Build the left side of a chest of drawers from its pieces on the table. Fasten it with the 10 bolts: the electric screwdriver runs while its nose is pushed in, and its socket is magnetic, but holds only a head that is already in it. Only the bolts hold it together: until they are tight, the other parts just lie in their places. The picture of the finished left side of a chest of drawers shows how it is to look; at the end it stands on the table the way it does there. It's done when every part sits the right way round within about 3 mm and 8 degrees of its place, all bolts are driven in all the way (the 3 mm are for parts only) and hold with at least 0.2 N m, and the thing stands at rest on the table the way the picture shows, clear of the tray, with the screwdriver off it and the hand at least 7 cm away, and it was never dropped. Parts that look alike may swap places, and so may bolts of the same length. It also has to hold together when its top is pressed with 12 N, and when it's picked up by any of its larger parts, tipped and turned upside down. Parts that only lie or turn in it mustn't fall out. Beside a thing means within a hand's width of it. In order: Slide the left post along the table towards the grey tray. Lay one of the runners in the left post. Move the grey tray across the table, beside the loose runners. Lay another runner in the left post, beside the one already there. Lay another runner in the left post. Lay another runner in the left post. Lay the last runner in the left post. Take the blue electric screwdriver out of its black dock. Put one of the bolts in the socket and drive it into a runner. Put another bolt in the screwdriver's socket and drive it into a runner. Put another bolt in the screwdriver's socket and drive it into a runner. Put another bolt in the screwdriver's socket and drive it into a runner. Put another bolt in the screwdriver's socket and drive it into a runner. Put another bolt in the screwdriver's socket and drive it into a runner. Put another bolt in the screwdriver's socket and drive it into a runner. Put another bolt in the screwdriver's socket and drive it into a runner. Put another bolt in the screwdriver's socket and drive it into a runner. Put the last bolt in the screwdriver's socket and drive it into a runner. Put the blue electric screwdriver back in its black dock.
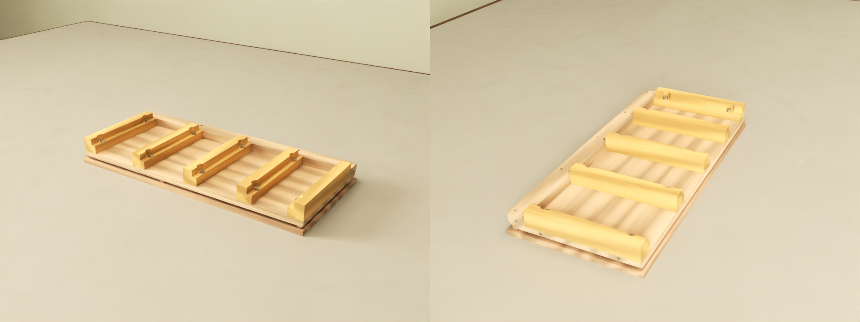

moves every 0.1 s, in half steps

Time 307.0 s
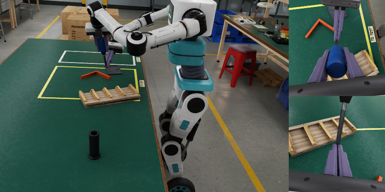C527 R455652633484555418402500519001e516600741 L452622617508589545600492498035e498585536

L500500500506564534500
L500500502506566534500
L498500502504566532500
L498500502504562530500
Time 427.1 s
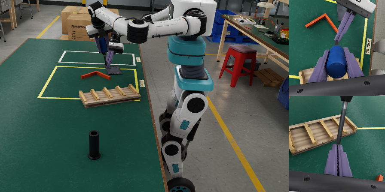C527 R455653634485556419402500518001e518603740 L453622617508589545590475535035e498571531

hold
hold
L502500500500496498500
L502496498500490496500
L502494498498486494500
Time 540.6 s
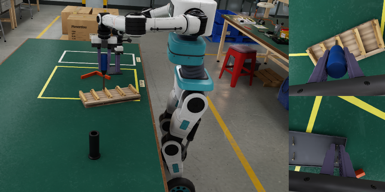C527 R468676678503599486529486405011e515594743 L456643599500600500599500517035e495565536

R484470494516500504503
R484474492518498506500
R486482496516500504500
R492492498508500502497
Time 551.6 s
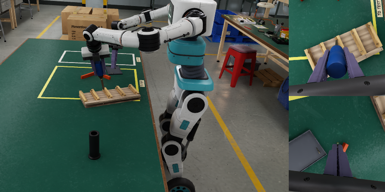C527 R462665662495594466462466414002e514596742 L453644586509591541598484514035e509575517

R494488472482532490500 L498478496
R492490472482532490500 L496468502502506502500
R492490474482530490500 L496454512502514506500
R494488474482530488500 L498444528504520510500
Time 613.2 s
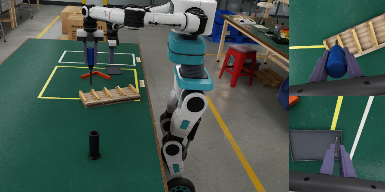C527 R456670703498599513483486598012e513590743 L439634592500600500598500517035e494559540

L504510498
L502514498
L500516498
L500514500
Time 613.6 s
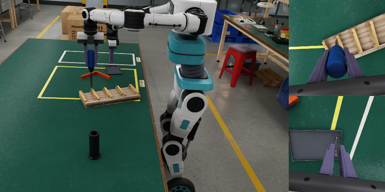C527 R456670703498599513483486598012e513590743 L440637591500600500598500517035e494561539

L500510500
L500506500
L500504500
L500502500
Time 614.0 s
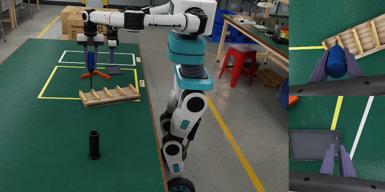C527 R456670703498599513483486598012e513590743 L439639591500600500598500517035e494562539

L500502500
L500504500
L502504500
L502504500
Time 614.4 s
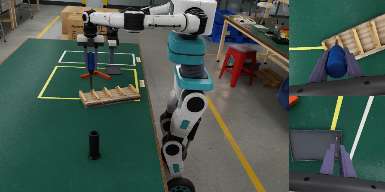C527 R456670703498599513483486598012e513590743 L440640591499600501598500517035e494562539

L500506500
L500504500
hold
L500498500
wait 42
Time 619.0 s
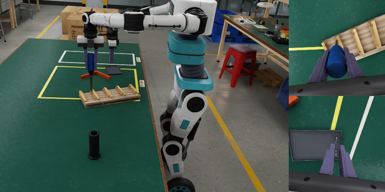C527 R456670703498599513483486598012e513590743 L439641591500600501598500517035e494563540

R498504500 L502502500
R494508500 L502506500
R488516498502498500500 L500508500
R484524496 L500510500
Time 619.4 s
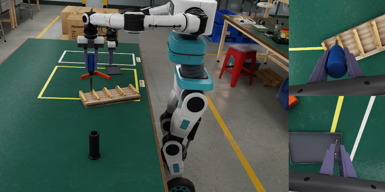C527 R454672703498599514482486597012e512591741 L439642591499600500598501517035e494563540

R486528498500498500500 L500512500
R490524500 L502512500
R494516500 L502512498
R498512500
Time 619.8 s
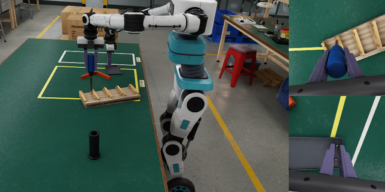C527 R453677703498599514482486597012e511593739 L439643591499600501598501517035e494563540

R500510500
R500506500
hold
R500502498500500500488
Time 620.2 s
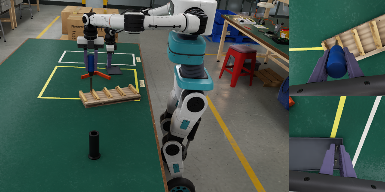C527 R453678703497599514482486597012e511594739 L439643591499600501598500517035e494564540

hold
hold
hold
hold
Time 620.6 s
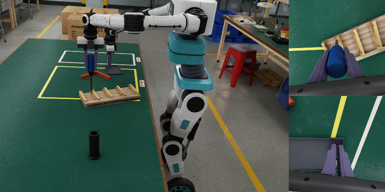C527 R453678702497599514482486597006e511594739 L439643591499600501598501517035e494564540

hold
hold
R502498498 L502510498
R504498494
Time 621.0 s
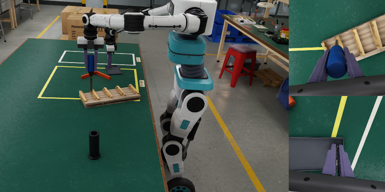C527 R453678702497599514482486597006e511594739 L439643591499600501598501517035e494564540

R506500492
R506502490500500500515
R504502494500500500505
hold
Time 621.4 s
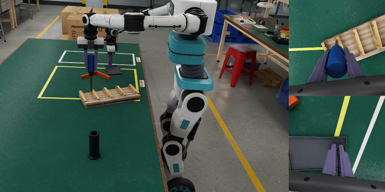C527 R454678700497599514482486597006e511594739 L439643591499600501598501517035e494564540

R500502500
hold
hold
R500500500
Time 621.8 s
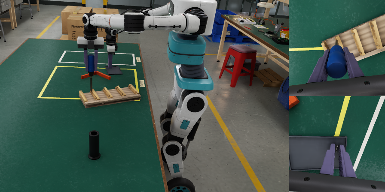C527 R454678701497599514482486597011e511594739 L439643591499600501598501517035e494564540

R500494500
R500486500
R504476502492500498500
R512470504484500496497
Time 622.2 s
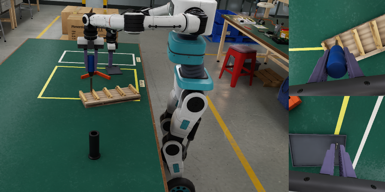C527 R455674701498599510482490598011e512593740 L439643591499600501598501517035e494564540

R516472504482500496506
R514480502484500496500
R508490500490500498500
hold
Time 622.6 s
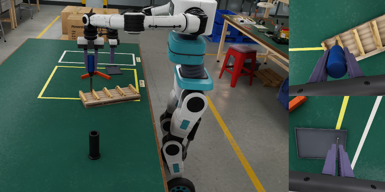C527 R458670701500600500481500598007e517591746 L439643591499600501598501517035e494564540

hold
hold
hold
hold
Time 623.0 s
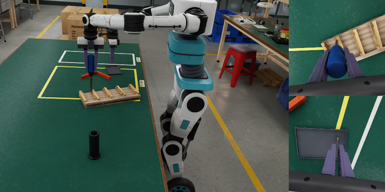C527 R458670701500600500481500598007e517591746 L439643591499600501598501517035e494564539

hold
hold
hold
hold
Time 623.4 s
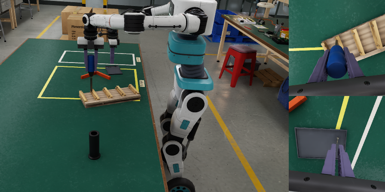C527 R458670701500600500482500598007e517591746 L439643591499600501598501517035e494564539

hold
hold
hold
hold
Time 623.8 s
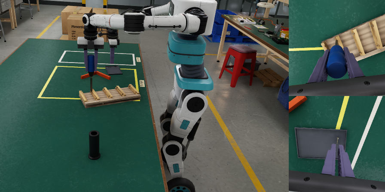C527 R458670701500600500482500598007e517591746 L439643591499600501598501517035e494564539

hold
hold
hold
hold
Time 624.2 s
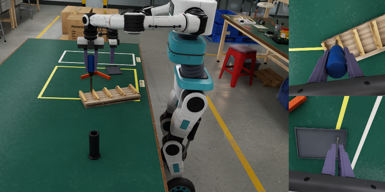C527 R458670701500600500481500598007e517591746 L439643591499600501598501517035e494564539

hold
hold
hold
hold
